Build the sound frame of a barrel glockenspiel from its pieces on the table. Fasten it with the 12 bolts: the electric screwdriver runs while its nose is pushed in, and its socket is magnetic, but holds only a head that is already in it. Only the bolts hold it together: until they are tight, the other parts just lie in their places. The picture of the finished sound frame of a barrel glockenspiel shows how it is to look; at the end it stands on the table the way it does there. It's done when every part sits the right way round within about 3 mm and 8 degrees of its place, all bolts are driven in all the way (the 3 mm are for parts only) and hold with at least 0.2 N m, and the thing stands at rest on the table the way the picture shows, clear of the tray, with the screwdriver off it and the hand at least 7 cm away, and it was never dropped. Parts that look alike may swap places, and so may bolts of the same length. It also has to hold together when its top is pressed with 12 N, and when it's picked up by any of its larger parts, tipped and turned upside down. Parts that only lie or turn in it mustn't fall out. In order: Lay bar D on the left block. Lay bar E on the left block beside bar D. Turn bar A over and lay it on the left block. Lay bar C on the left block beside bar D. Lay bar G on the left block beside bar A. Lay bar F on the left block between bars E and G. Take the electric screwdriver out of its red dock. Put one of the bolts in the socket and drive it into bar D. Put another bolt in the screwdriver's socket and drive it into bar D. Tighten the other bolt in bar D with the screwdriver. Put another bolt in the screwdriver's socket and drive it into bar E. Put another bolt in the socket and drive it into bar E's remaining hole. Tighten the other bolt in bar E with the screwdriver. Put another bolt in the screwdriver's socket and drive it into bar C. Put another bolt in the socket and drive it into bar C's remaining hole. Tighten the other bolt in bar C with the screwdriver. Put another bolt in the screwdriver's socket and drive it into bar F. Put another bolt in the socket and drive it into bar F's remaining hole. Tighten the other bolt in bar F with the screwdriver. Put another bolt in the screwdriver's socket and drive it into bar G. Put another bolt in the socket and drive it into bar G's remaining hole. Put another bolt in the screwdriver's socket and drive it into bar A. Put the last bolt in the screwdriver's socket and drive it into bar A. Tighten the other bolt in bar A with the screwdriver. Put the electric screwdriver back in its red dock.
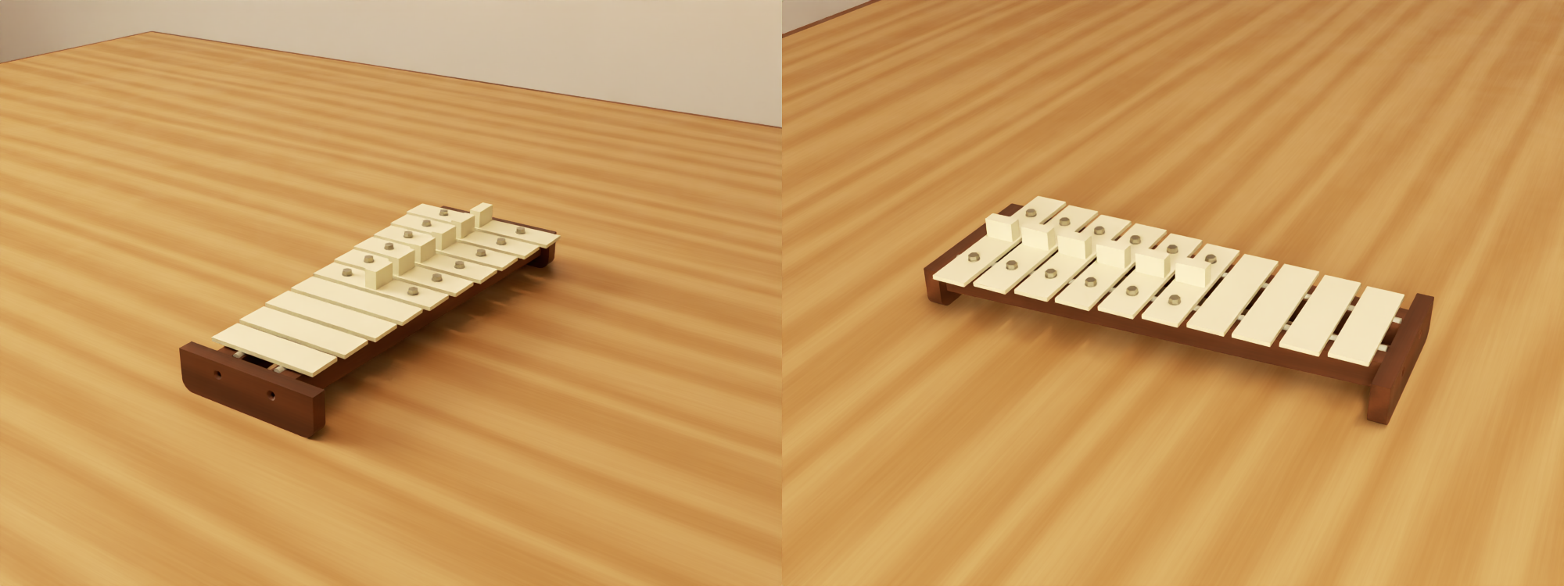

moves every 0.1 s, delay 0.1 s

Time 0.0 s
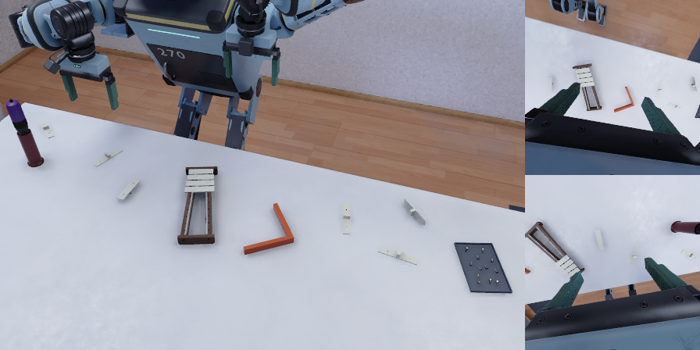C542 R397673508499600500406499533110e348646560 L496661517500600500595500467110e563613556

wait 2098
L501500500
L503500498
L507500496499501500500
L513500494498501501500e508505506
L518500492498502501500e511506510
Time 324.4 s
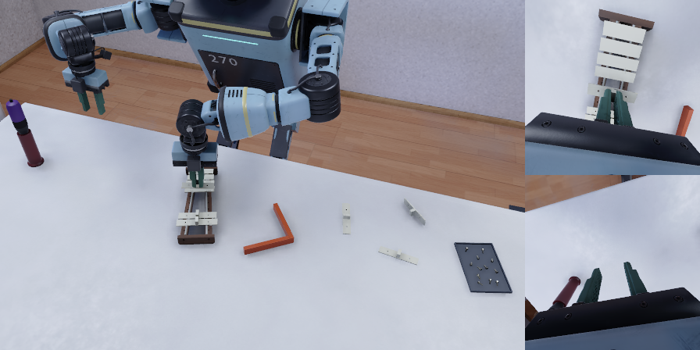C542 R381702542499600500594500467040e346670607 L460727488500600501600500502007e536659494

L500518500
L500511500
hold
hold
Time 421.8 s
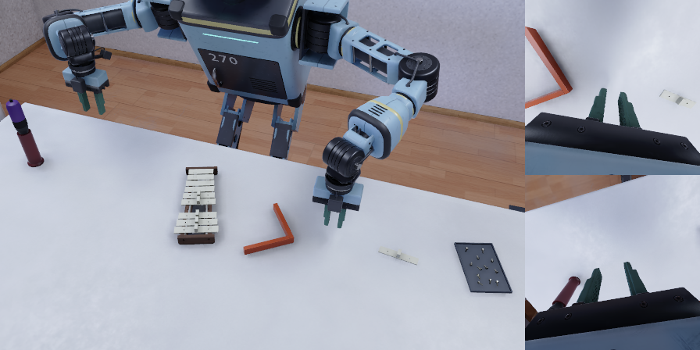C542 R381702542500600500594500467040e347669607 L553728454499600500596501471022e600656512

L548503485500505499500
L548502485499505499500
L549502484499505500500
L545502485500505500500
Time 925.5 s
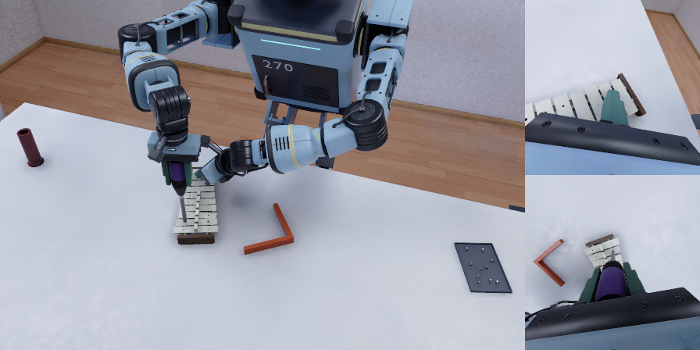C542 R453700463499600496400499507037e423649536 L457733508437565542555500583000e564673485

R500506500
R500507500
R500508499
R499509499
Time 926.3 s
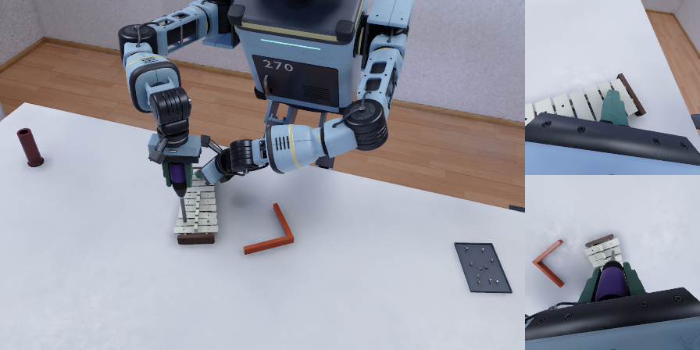C542 R453701463499600495400499507037e423649536 L457733509437565542555501583000e564673485

hold
hold
hold
hold
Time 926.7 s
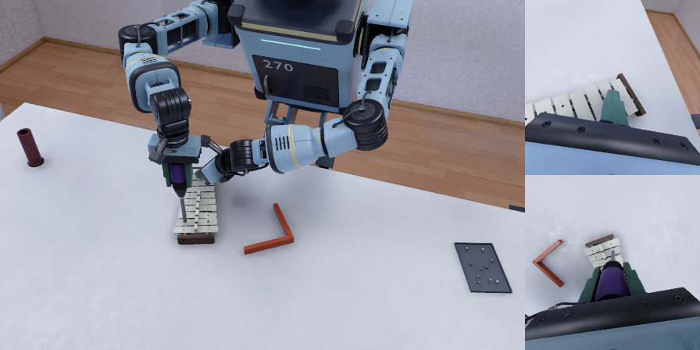C542 R453702463499600495400499507037e423649536 L457733509437565542555500583000e564673485

hold
hold
hold
R500506500
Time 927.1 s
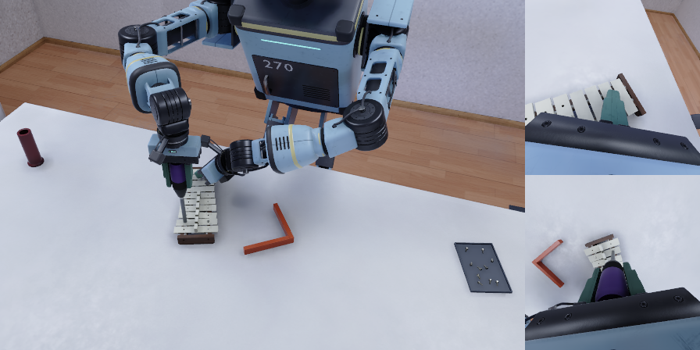C542 R453702463499600495400499507037e423649536 L457733509437565542555500583000e564673485

hold
hold
hold
hold
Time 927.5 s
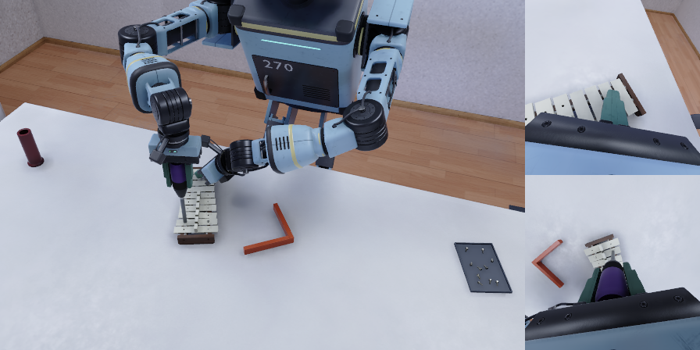C542 R453702463498600495400499507037e423649536 L457733509437565542555500583000e564673485

hold
hold
hold
hold
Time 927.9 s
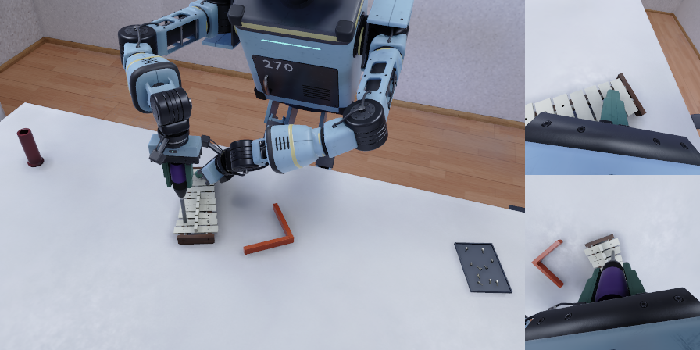C542 R453702463498600495400499507037e423649536 L457733509437565542555500583000e564673485

hold
hold
hold
hold
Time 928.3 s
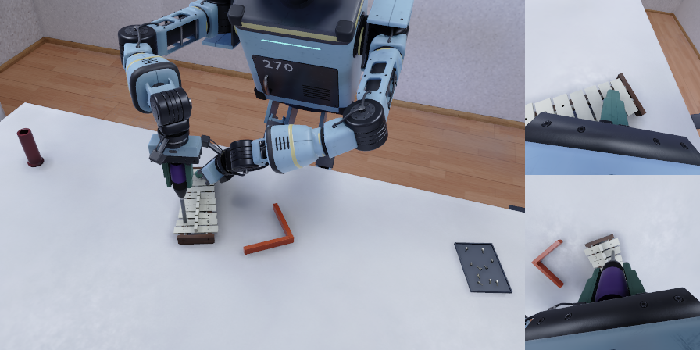C542 R453702463498600495400499506037e423649536 L457733509437565542555500583000e564673485

hold
hold
hold
hold
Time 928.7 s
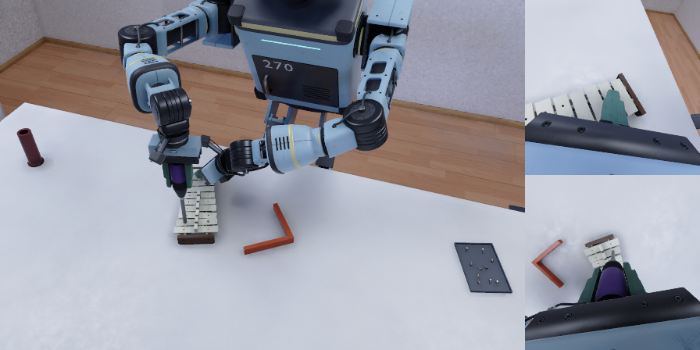C542 R453702463498600495400499507037e423649536 L457733509437565542555500583000e564673485

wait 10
R499503499
R499498500
R500492500
R502487500
R508483500
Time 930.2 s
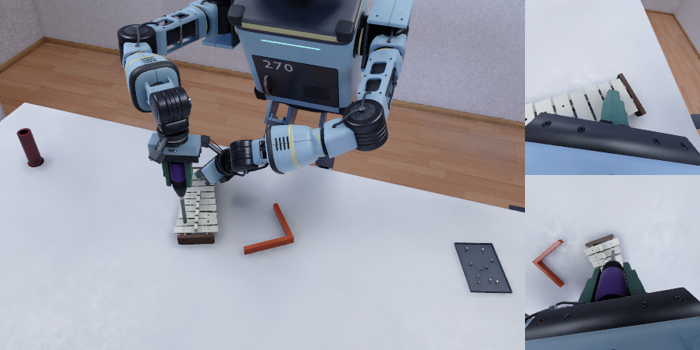C542 R453700463499600496400499507037e423648536 L457733508437565542555500583000e564673485

R521490500
R530496500
R529499500
R522502499
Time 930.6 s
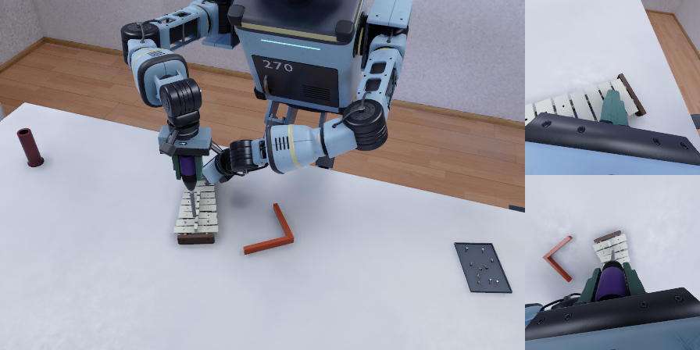C542 R463696464499600496400499507037e428646533 L457733508437565542555500583000e564673485

R512507499
R505509500
R501508500
R500506499
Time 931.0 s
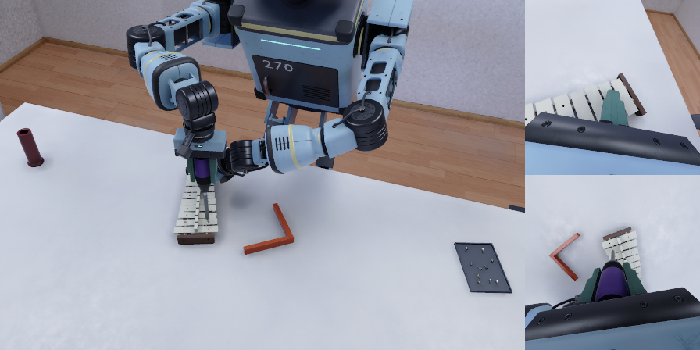C542 R468699464499600496400499507037e429648532 L457733508437565542555500583000e564673485

R499505499
R499504499
R499505499
R499507499
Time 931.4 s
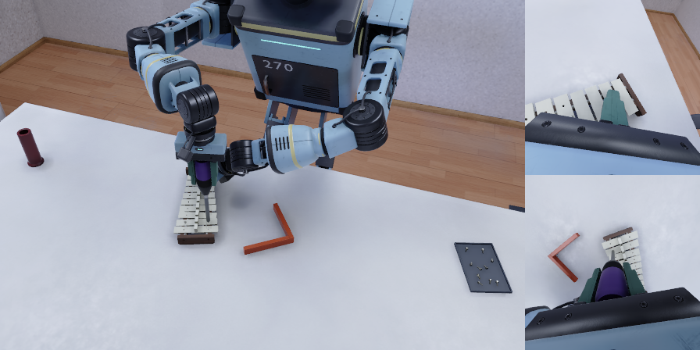C542 R468700464499600496400499507037e429649532 L457733508437565542555500583000e564673485

R499508499
R499508500
hold
R500506500
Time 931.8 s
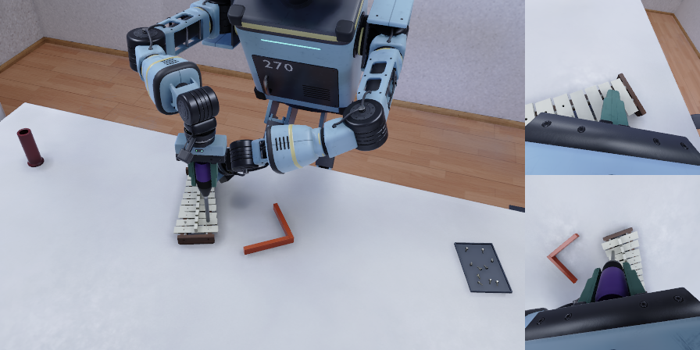C542 R468702464499600495400499506037e429649532 L457733508437565542555500583000e564673485

hold
hold
hold
hold
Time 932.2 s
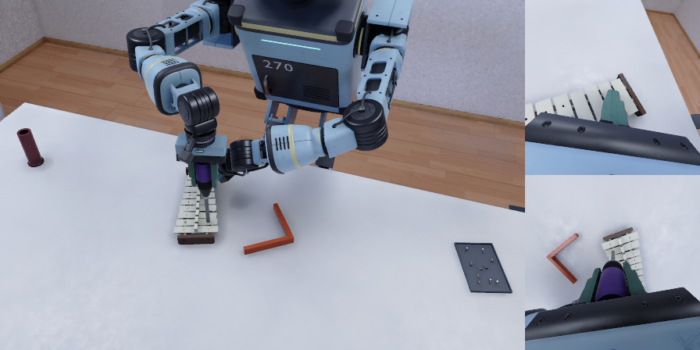C542 R468702464498600495400499506037e429649532 L457733508437565542555500583000e564673485

hold
hold
hold
hold
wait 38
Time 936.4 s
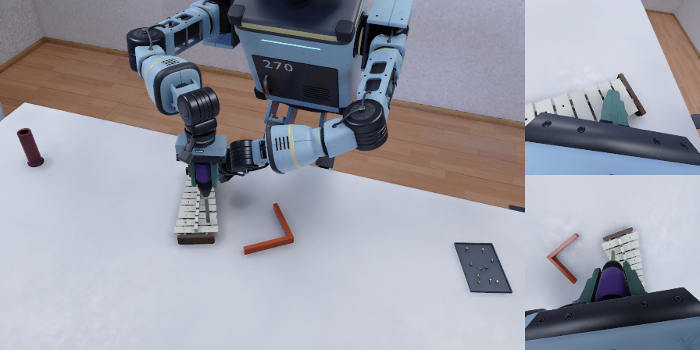C542 R468702464498600495400499507037e429649532 L457733508437565542555500583000e564673485

hold
hold
hold
hold
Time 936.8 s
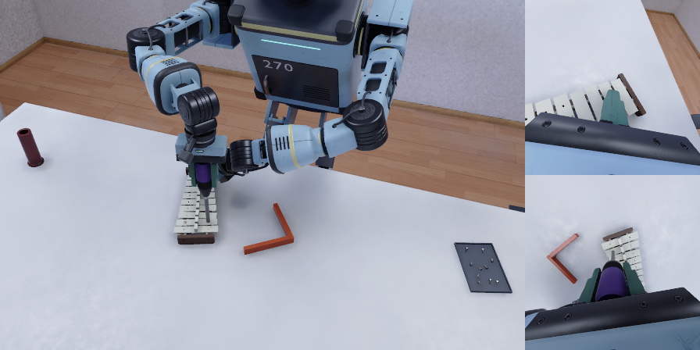C542 R468702464498600495400499507037e429649532 L457733508437565542555500583000e564673485

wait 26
R499502500
R499498499
R499493499
R499488499
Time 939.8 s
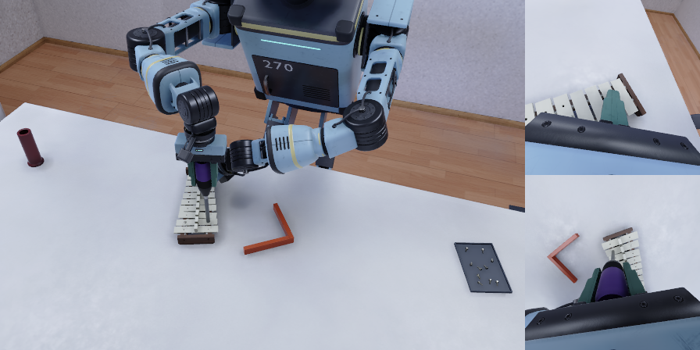C542 R468701463499600496400499507037e429649532 L457733508437565542555500583000e564673485

R499485500
R500489500
L502507501
L502501500500500498514
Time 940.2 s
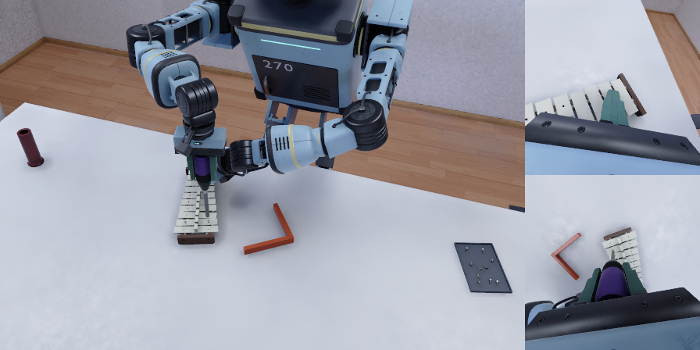C542 R468696464499600496400499507037e430646532 L457733509437566542555500583000e564673485

L504491499499500498508
R500499500 L509482497498501499500
R502496503 L522483492496503499500
R505494507 L537493487493505498500
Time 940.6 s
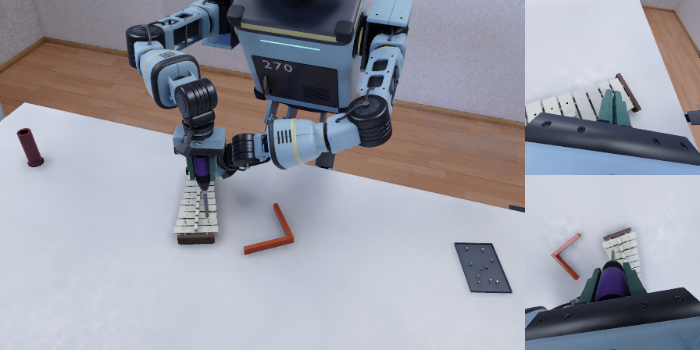C542 R468696464499600496400499507037e429646532 L462728507439568541557502582006e569667482

R511490512 L545499483492506498500e535484491
R516486517 L547502483492507498500
R520482521 L548503482491507498500
R522480525 L549504482492507498500
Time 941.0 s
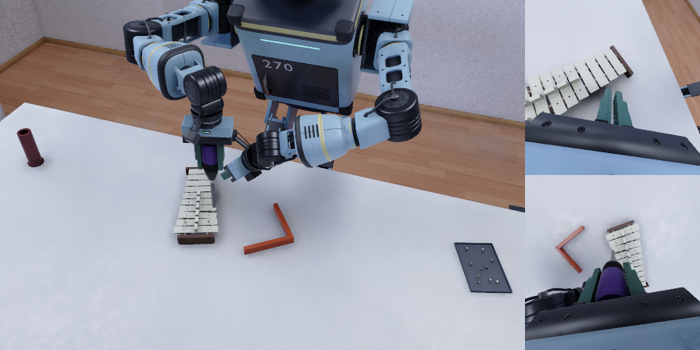C542 R474690471499600495400499507037e428643534 L483728499445575537565511575006e586661479

R523479526 L548502483492507498500e538490499
R523480525e501485503 L548502482492507498500
R520482522 L548502482492507497500
R516484519 L549502482492508497500
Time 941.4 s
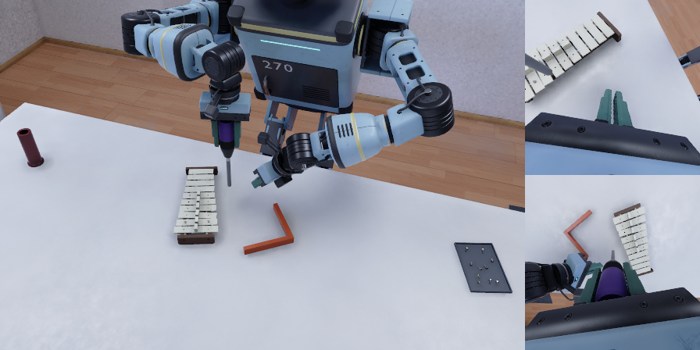C542 R484682482499600495400499507037e427637535 L504729492451581532573517567006e603658480

R511488513 L547501483493508497500e535492507
R507493509 L548502482493508497500
R504497504 L548502482493508497500
R502498501 L549502482493508497500e534494513
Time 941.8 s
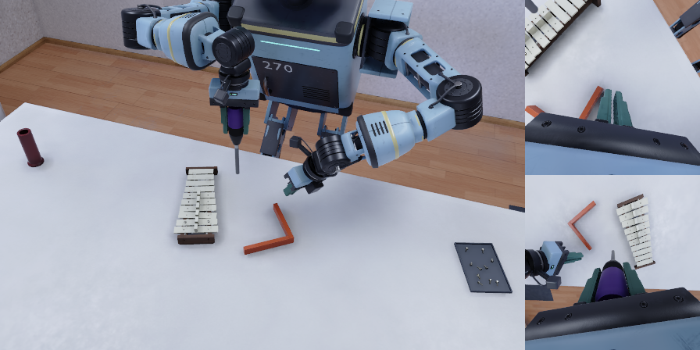C542 R487679486499600496400499507037e428635536 L526729484458586528581521555006e619655484

L548501482493508497500
L547501482493508497500
L549503483493508496500
L548501482493508496500e527496516
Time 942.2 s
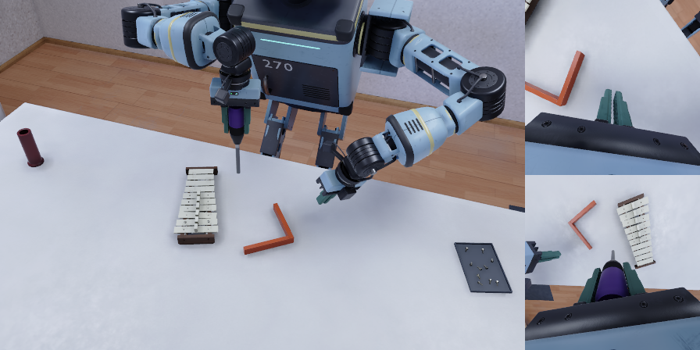C542 R487679486499600496400499507037e428635536 L548730476465591523588522542006e634654491

L548501482494508496500
L549501481494508496500
L549501481494508496500
L548502482494508496500e520499517
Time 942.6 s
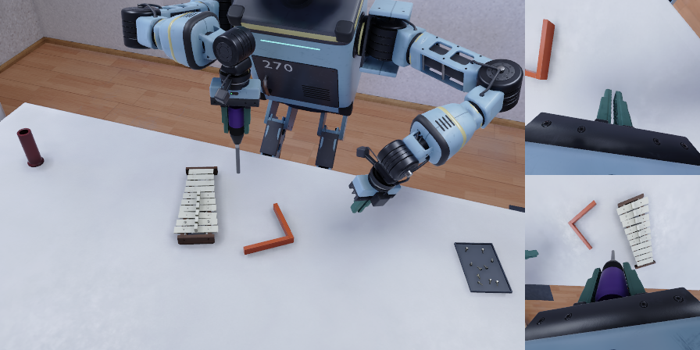C542 R487678486499600496400499507037e428635536 L569730468473595518593521529006e645654500

L548502482494508496500
L548502482494509496500
L548502482495509496500
L547501482495508495500
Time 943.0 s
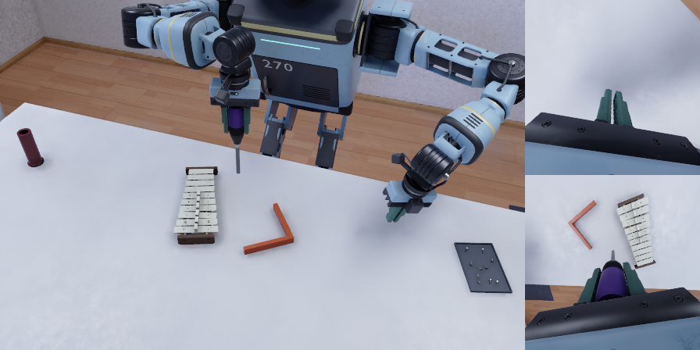C542 R487679486499600496400499507037e428635536 L591731461481597513597518514006e652654507

L547500482495508495500
L548500482495509495500e509499511
L548501482495509495500
L548501481495509495500
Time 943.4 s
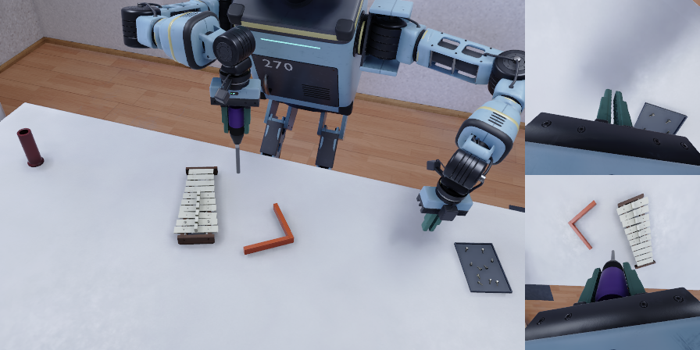C542 R487678486499600496400499507037e428634536 L612731453489599508599511500006e656654512

L549501482495509495500
L548500482496509495500
L544501483496508495500
L538502485496507496500
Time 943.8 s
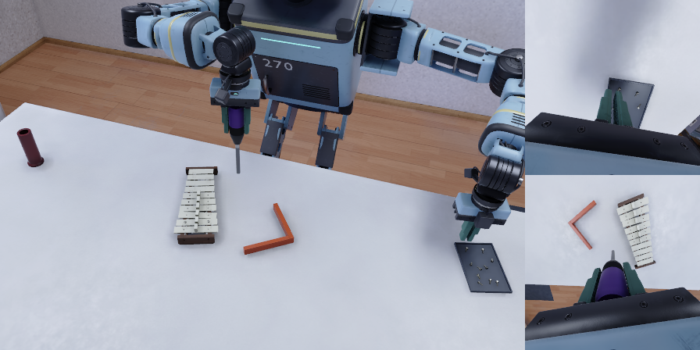C542 R487679486499600496400499507037e428634536 L633732445497600503599504486006e658656515

L527508490498505497500
L514515495499502498500
L505516498
L502512499e498499496
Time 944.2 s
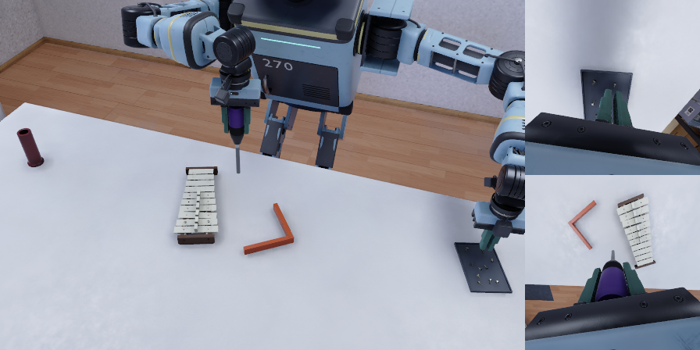C542 R487679486499600496400499507037e428634536 L641737443500600501598501482006e657657514

L501507500
hold
L499500500
hold
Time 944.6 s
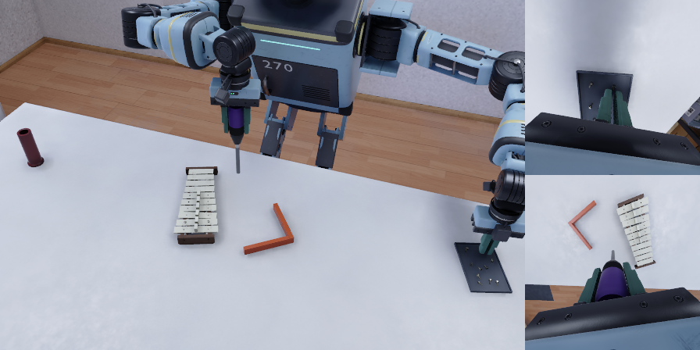C542 R487678486499600496400499507037e428635536 L641739443500600501598500482006e657656513

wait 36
L500500500500501500500
L500503500500502500500
L499506501500504500500
L500507501
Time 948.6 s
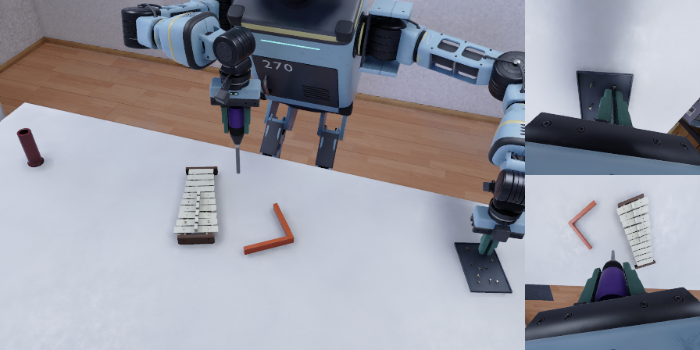C542 R487679486499600496400499507037e428635535 L641739443500600501598500480006e657657513

L500507500
L500504500
hold
hold
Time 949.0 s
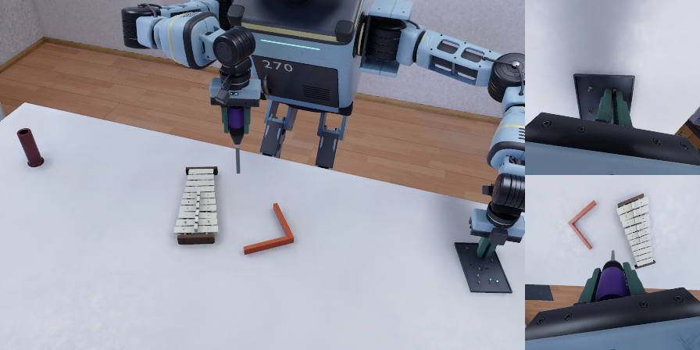C542 R487679486499600496400499507037e428635535 L641742443500600500597500478006e656657512

L500500500500500500494
hold
hold
hold
hold
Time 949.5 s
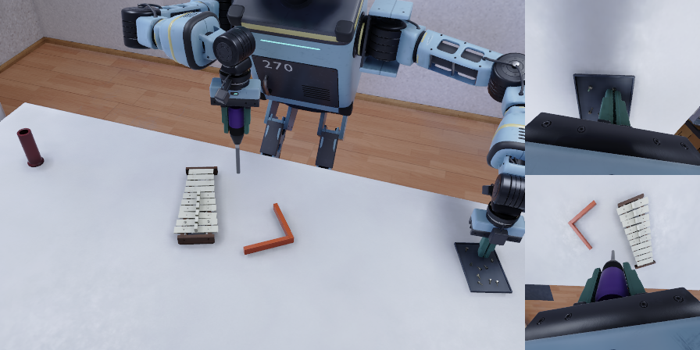C542 R487679486499600496400499507037e428635535 L641742443500600501597500478002e656657512

hold
hold
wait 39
L501498500
L501493500
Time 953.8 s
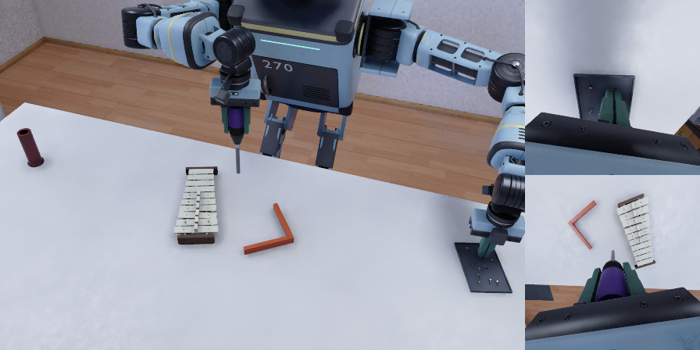C542 R487679486499600496400499507037e428635535 L641741443500600501597500478002e656657512

L498486501
L494479502500499501500
L485478505501496503500
L470484510503491507500
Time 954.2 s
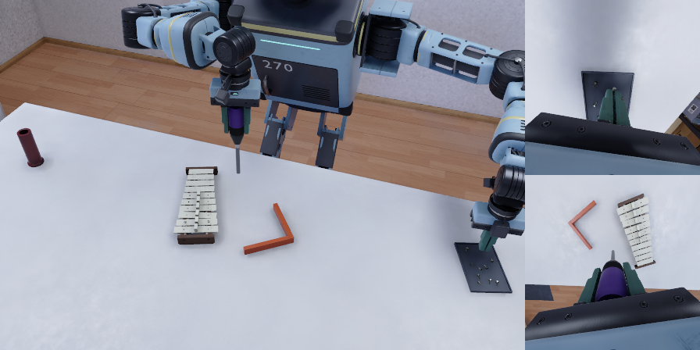C542 R487679486499600496400499507037e428635535 L638733444498600501598502480002e658656515

L457492514505488511500
L450496516507487512500
L448498516507487512500e496497495
L447498516508487513500
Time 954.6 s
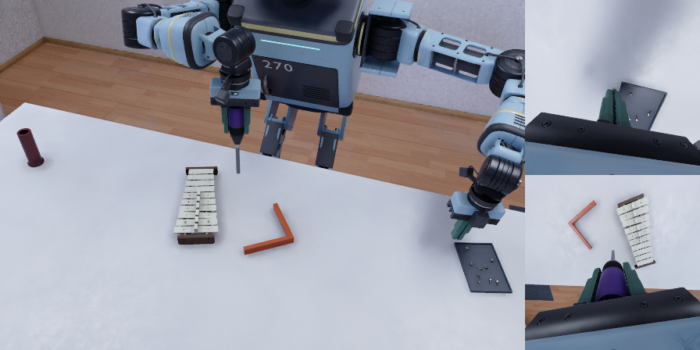C542 R487678486499600496400499507037e428635536 L617731450481598507598519500002e658655514

L448499516509486513500
L449499516509487512500
L449497516509487511500e494500492
L449497516510487511500
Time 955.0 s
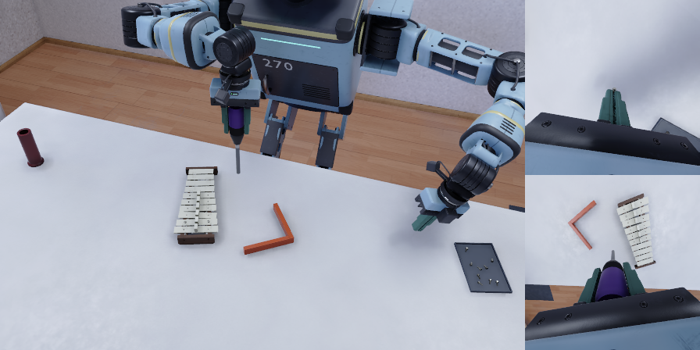C542 R487679486499600496400499507037e428634536 L594730456461591514591535524002e655656510

L449496515511488511500
L450496516511488511500
L451496516512488511500e490501489
L450496516512489511500
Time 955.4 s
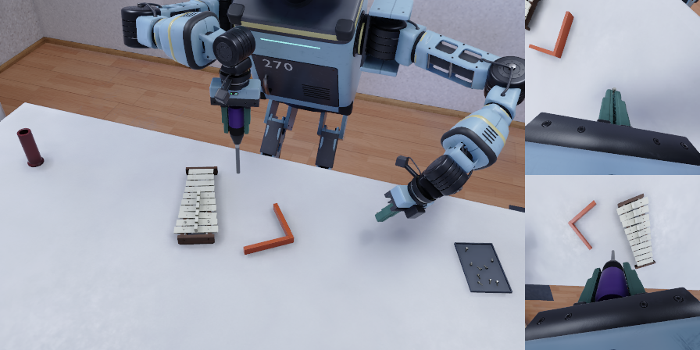C542 R487679486499600496400499507037e428635536 L572728463444580520578543546002e651657506

L449496516513490510500
L449496516513490510500
L449497516514490510500e483507485
L450497515514490510500
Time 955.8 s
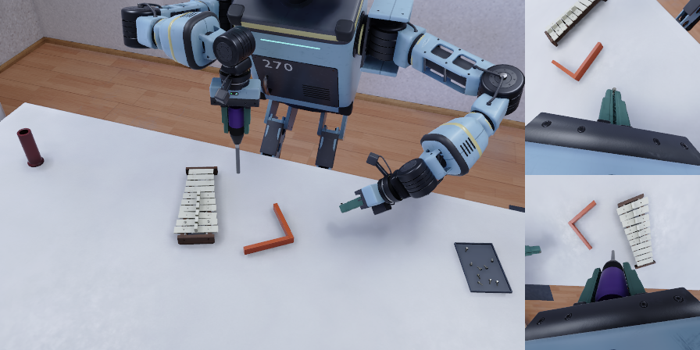C542 R487679486499600496400499507037e428635535 L549727470429566525562542566002e644659499

L450496514514491510500
L450495514515492509500e480524489
L451495515516493509500e480532492
L451496515515493509500e480536494
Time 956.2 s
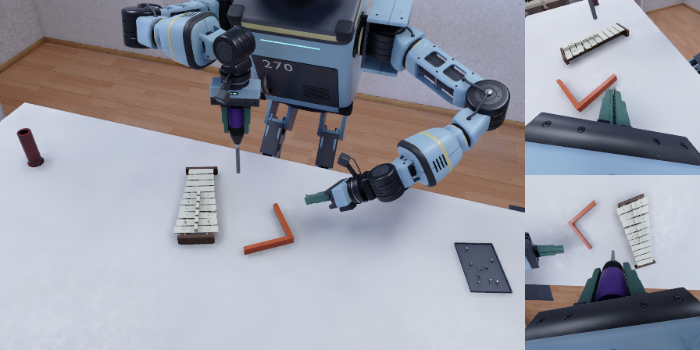C542 R487678486499600496400499507037e428635536 L527725476418549529548532582002e635669494

L450497515516493509500e477540496
L451495514516494509500e474542499
L452495514516495509500e471543502
L454496514516496509500e470544506
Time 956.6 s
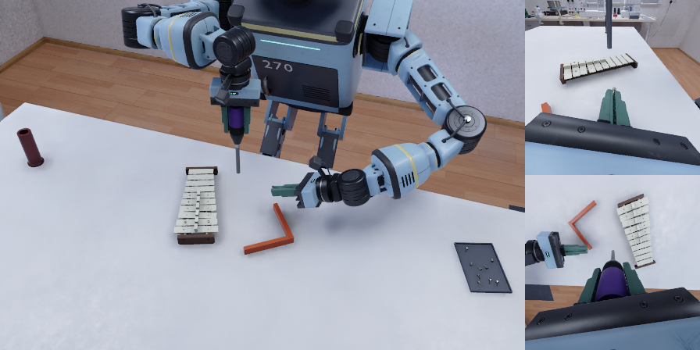C542 R487678486499600496400499507037e428635535 L505723482410530532537516591002e623687492

L459496512514497508500e471539507
L466497510512497506500e474532508
L475497507509498504500
L483498505506499503500
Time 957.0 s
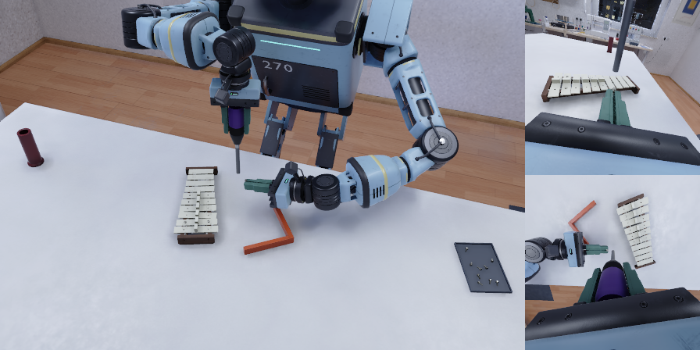C542 R487678486499600496400499507037e428635535 L489721487407515533533502594002e612700495

L491500502503499502500
L497500501
hold
hold
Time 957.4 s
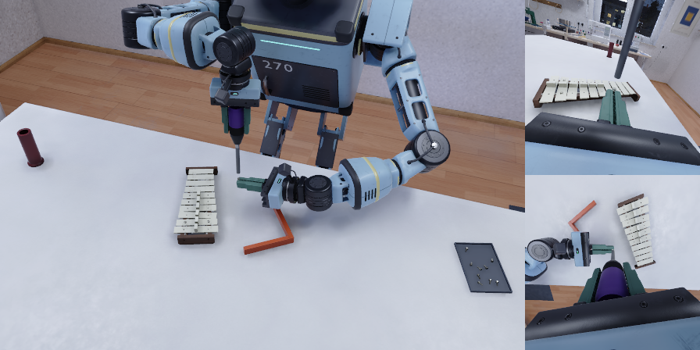C542 R487679486499600496400499507037e428635535 L487721487406512532532500595002e610702496

L500500500
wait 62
R500503501
R500508501
R500510501
R500510501
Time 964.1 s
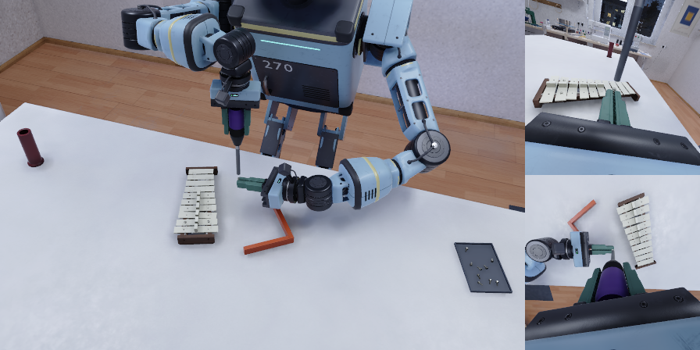C542 R487681486499600496400499507037e427637535 L487721487406512532532500595002e610702496

R500508500 L500499500
R500505500
R500504500
R500506500
